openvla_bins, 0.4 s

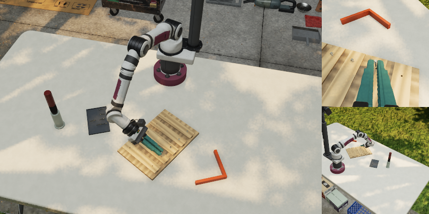R -7 183 1380, 73 63 25, -45 73 -52, 6. Camera 1241, 1 -63 -77

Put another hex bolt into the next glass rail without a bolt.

129 130 131 128 128 128 1
